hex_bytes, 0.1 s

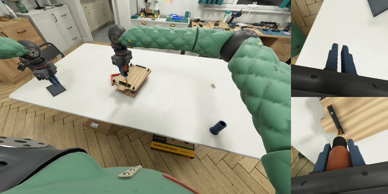R -127 397 541, 0 100 3, 61 -2 79, 34. L -545 442 483, -1 100 0, -9 0 100, 9. Camera 604, 0 76 65, 100 0 0

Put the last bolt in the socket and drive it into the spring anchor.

8027FB7E7800800800FFF800800800800800800EA5
